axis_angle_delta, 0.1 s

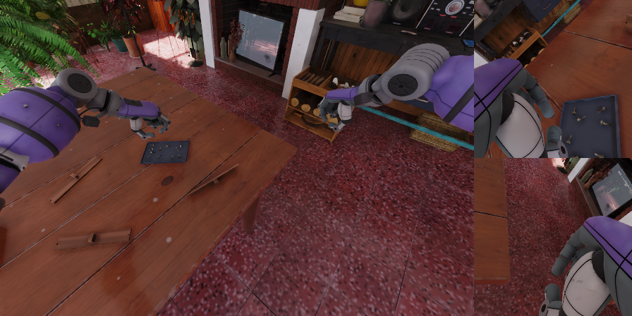R 571 -297 133, 0 0 -100, 98 21 0, 5, tips 17 33 107, 18 61 108, 7 44 74, -10 40 66. L 634 204 77, 5 -7 -100, -46 89 -9, 5, tips 18 -33 106, 18 -61 108, 6 -44 75, -10 -40 66. Base. Head -5 50. Camera 182 -7 479, 64 -5 -77, -8 -100 0

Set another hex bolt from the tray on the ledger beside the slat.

right position: 0.0 0.0 0.0; rotation: -0.91 0.41 0.01 0.1; gripper: 0.5; thumb: 0.0 0.0 0.0; index: 0.0 0.0 0.0; middle: 0.0 0.0 0.0; ring: 0.0 0.0 -0.1
left position: 0.0 0.0 0.0; rotation: -0.97 -0.25 0.06 0.1; gripper: 0.5; thumb: 0.0 0.0 0.0; index: 0.0 0.0 -0.1; middle: 0.0 0.0 0.0; ring: 0.0 0.0 0.0
base: 0.3 -0.6 -0.5
head: -0.1 0.0
